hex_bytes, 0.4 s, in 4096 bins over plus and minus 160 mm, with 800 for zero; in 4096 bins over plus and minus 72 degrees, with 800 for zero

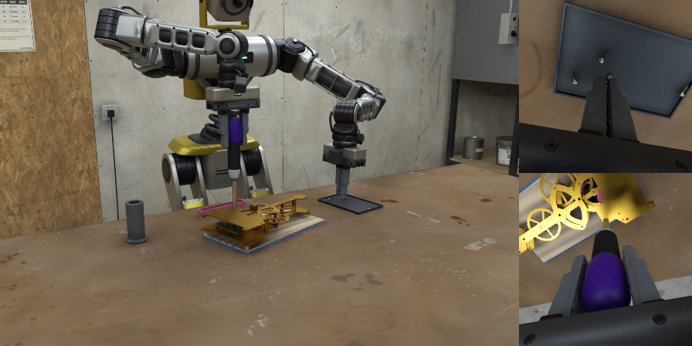R -58 237 1188, 1 100 -1, -89 0 -46, 34. L 219 413 1387, -4 100 -4, 65 0 -76, 2. Base. Camera 450, 0 25 97, 100 1 0

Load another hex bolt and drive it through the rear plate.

7FE7F9807800800800FFF7478027A58196BCB3EF6A800800800
